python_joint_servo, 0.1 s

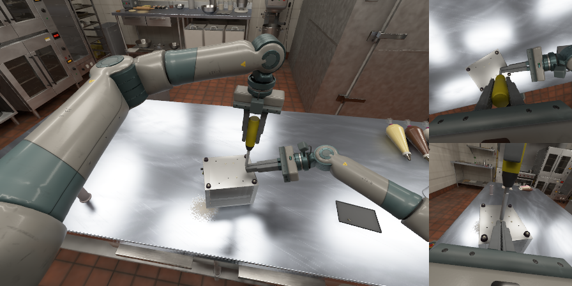R joints 49 42 -65 93 -57 48 -73, 596 -51 183, 0 93 -38, 100 0 -1, 2. L joints 93 10 -83 89 -87 98 73, 597 -38 337, 0 0 -100, -11 -99 0, 32. Torso joints 771. Camera 139 11 740, 71 11 -69, 15 -99 0
right.servo_j([0.862, 0.737, -1.135, 1.623, -0.990, 0.832, -1.269])
right.gripper.move(0.002)
left.servo_j([1.617, 0.182, -1.441, 1.555, -1.527, 1.709, 1.268])
left.gripper.move(0.032)
torso.move(0.771)

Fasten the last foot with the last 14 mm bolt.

right.servo_j([0.861, 0.736, -1.134, 1.623, -0.987, 0.833, -1.271])
right.gripper.move(0.000)
left.servo_j([1.614, 0.186, -1.440, 1.567, -1.533, 1.710, 1.073])
left.gripper.move(0.023)
